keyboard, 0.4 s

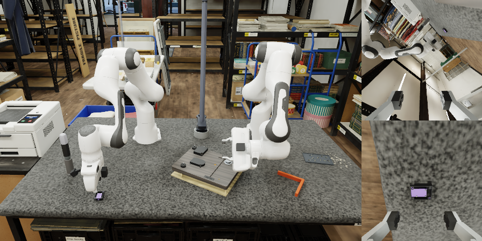R -386 799 983, 1 100 1, -6 -1 100, 68. L 201 649 1040, -100 0 3, -2 70 -71, 56. Camera 879, 0 44 90, 100 0 0

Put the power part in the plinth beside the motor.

R> f10
